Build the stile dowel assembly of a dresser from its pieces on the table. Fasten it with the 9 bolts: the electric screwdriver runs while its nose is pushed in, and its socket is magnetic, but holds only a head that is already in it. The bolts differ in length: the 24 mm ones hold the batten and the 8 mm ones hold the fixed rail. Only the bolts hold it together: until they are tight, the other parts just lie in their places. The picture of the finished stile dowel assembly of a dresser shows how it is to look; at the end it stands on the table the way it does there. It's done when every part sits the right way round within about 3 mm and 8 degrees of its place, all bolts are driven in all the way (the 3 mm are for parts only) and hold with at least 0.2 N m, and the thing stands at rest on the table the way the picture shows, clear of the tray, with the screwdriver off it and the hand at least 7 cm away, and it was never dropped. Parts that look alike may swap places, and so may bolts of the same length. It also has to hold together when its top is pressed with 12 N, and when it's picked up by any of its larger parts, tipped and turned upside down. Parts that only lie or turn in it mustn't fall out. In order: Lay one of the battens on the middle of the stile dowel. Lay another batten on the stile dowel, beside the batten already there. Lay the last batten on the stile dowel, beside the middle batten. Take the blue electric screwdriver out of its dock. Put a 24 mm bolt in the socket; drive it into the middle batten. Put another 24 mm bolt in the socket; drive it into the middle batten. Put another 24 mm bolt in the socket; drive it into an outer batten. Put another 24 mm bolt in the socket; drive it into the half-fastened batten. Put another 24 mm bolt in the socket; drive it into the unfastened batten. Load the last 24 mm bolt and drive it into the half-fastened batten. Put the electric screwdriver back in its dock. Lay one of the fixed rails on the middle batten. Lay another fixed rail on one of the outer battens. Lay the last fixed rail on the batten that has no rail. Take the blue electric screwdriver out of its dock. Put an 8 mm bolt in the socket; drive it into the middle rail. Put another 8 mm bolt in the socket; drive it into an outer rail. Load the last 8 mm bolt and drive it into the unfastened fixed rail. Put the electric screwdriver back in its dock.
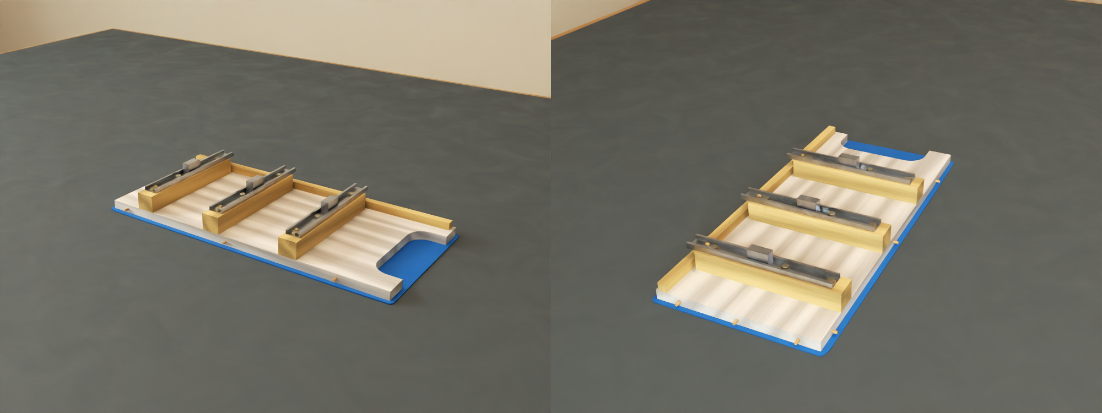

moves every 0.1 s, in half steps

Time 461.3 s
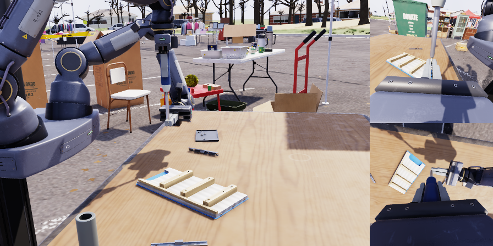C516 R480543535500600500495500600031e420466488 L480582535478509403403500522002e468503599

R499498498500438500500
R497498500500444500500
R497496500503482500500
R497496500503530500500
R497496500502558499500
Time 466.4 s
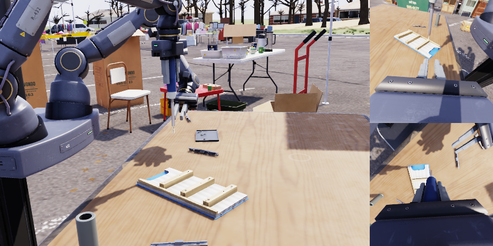C516 R486548526500600499569501573031e420466489 L488584561480543412402494519015e462492599

R533546428500478500500 L533514602554496496500
R535548426500480500500 L533518605554494496500
R533548433500482500500 L532522604553494495500
R530548439500484500500 L533522608555492494500
R523544455500486500500 L533524608555492494500
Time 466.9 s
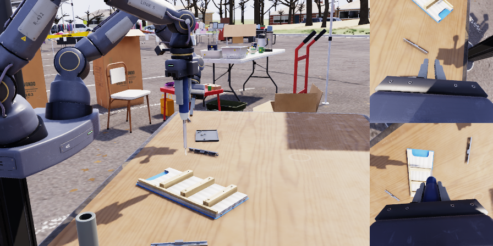C516 R495561508500600500555500584031e428471481 L498589588487580441401491510015e459485595

R514538470 L531526609555492494500
R505526488499496498500 L530530605550492492500
R499516493 L530536605550492492500
R497506497 L530540598549492490500e528528471
L529542585545494491500
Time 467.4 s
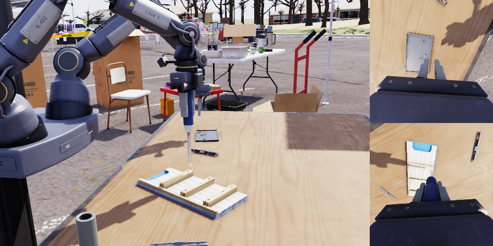C516 R497568504500600499551501586031e431474480 L506598616496598481400495499015e463488590

L523540565535494492500
L516540547525496495500
R497496500 L506534526513498497500
L502524509
L499512498502500499500
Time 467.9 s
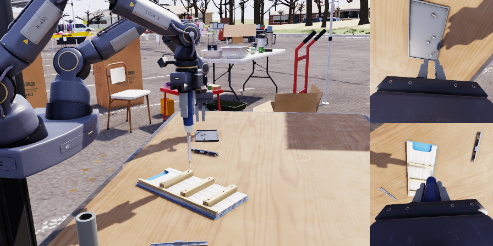C516 R497568505500600499551501586031e431474480 L511607627500600499400500496015e468495587

hold
hold
hold
hold
hold
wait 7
